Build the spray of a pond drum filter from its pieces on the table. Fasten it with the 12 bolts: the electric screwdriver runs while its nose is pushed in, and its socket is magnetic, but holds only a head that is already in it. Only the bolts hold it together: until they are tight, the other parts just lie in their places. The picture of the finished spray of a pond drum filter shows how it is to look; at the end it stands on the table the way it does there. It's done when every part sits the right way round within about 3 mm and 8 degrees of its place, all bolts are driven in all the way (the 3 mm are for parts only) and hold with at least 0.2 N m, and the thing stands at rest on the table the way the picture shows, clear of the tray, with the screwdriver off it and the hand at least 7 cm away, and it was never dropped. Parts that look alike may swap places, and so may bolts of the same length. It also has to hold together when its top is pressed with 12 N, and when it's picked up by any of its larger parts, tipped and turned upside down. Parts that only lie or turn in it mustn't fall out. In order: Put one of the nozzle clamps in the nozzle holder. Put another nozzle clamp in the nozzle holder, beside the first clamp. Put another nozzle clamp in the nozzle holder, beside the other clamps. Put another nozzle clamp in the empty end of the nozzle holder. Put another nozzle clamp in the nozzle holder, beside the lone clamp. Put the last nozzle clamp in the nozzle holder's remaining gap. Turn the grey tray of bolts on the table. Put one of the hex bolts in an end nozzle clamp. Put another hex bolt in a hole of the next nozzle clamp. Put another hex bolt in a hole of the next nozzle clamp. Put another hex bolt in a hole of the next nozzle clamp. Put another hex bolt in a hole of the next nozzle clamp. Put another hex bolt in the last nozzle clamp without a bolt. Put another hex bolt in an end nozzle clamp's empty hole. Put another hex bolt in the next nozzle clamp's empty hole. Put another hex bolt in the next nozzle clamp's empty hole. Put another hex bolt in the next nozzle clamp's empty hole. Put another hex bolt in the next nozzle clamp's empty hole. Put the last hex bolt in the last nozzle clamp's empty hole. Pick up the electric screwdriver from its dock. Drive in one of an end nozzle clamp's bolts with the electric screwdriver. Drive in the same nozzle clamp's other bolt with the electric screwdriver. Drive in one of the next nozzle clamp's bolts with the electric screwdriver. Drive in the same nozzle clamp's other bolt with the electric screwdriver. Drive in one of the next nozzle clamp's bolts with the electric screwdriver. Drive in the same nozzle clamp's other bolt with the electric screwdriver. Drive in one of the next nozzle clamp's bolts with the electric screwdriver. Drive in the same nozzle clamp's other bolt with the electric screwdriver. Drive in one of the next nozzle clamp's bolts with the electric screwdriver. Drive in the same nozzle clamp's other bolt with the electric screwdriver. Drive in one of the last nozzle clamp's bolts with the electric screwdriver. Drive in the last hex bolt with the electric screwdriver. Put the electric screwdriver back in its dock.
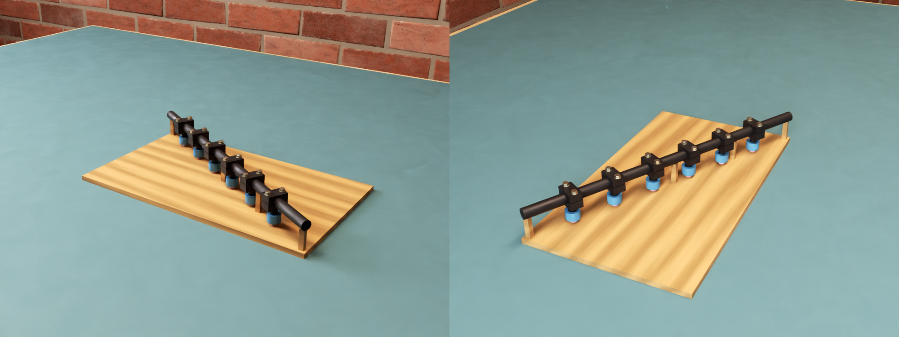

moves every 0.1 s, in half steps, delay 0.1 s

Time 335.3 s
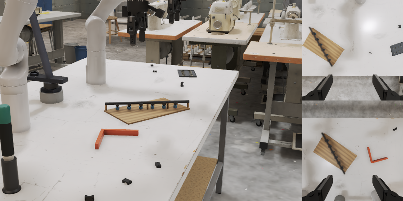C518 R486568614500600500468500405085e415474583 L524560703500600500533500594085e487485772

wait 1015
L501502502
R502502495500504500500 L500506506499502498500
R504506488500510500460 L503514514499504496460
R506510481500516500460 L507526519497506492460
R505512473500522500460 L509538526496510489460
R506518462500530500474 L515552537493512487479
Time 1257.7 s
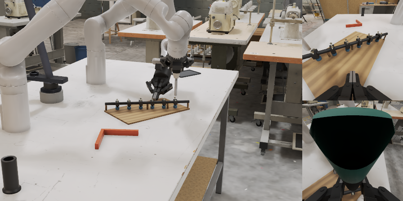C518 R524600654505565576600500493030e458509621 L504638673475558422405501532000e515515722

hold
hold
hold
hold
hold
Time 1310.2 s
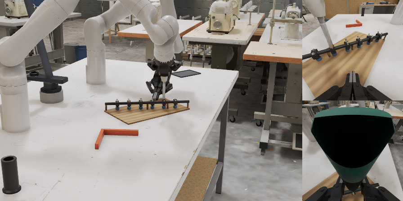C518 R512603653505564576600500493030e454504622 L504638673475558422405501532000e515515722

hold
R500510500
hold
hold
hold
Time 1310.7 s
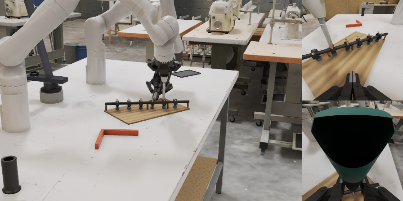C518 R512604653505564576600500493030e454504622 L504638673475558422405501532000e515515722

hold
hold
hold
R500510500
hold
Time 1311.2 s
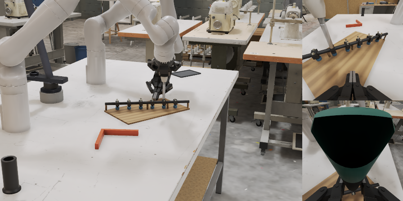C518 R512604653505564576600500493030e454504622 L504638673475558422405501532000e515515722

hold
R499508498
hold
hold
hold
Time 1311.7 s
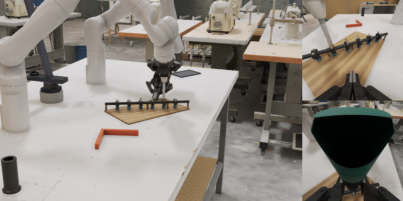C518 R512604653505564576600500493030e454504622 L504638673475558422405501532000e515515722

hold
hold
hold
R500508500
hold
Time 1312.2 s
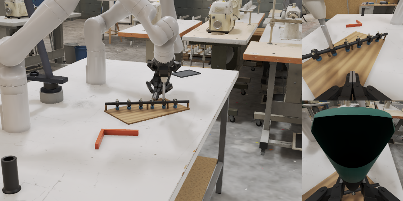C518 R512604653505564576600500493030e454504622 L504638673475558422405501532000e515515722

R498510501
hold
hold
hold
hold
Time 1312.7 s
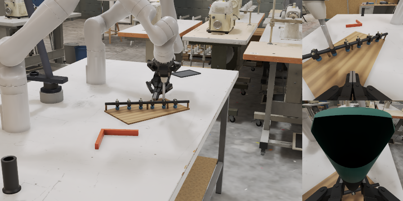C518 R512604653506564576600500493030e454504622 L504638673475558422405501532000e515515722

hold
R499510498
hold
hold
hold
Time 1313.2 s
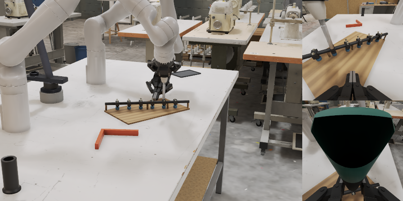C518 R512604653505564577600500493030e454504621 L504638673475558422405501532000e515515722

hold
R497510499
hold
R497510499
hold
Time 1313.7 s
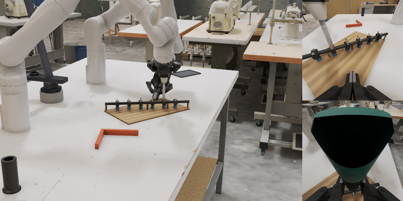C518 R512605653506564576600499493030e454504622 L504638673475558422405501532000e515515722

hold
R499510498
hold
R500510500
hold
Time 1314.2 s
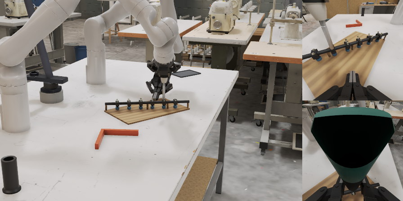C518 R512605653506564577600499493030e454504622 L504638673475558422405501532000e515515722

hold
hold
hold
hold
hold
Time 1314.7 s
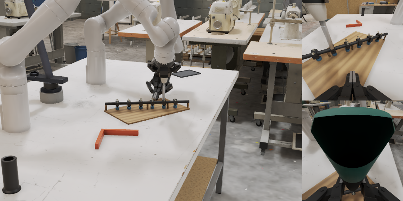C518 R512605653505564576600500494030e454505622 L504638673475558422405501532000e515515722

R498508501
hold
hold
hold
hold
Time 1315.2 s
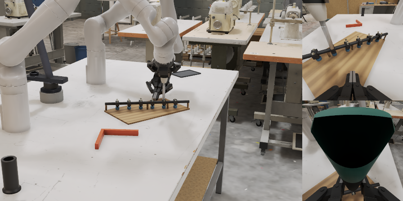C518 R512605653506564576600500493030e454504622 L504638673475558422405501532000e515515722

hold
hold
hold
hold
hold
hold
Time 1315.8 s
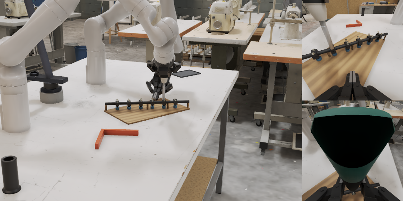C518 R512605653506564576600500493030e454504622 L504638673475558422405501532000e515515722

hold
hold
hold
hold
hold
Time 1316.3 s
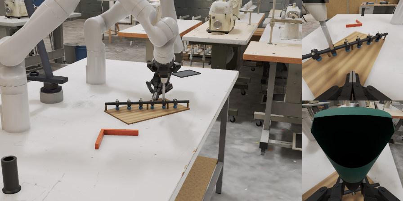C518 R512605653506564576600500493030e454504622 L504638673475558422405501532000e515515722

hold
hold
hold
hold
hold
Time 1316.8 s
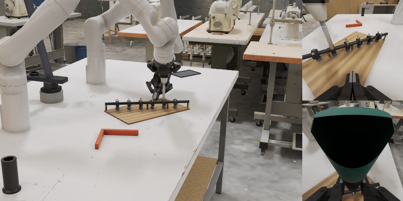C518 R512605653506564576600500493030e454504622 L504638673475558422405501532000e515515722

hold
hold
hold
hold
hold
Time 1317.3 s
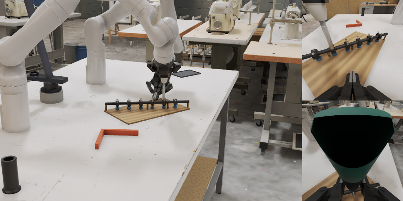C518 R512605653506564576600500493030e454504622 L504638673475558422405501532000e515515722

hold
hold
hold
hold
hold
hold
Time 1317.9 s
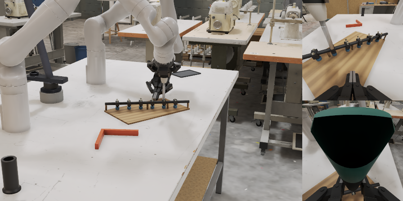C518 R512605653506564576600500493030e454504622 L504638673475558422405501532000e515515722

hold
hold
hold
hold
hold
hold
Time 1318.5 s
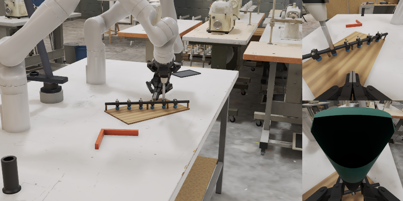C518 R512605653506564576600500493030e454504622 L504638673475558422405501532000e515515722

hold
hold
hold
hold
hold
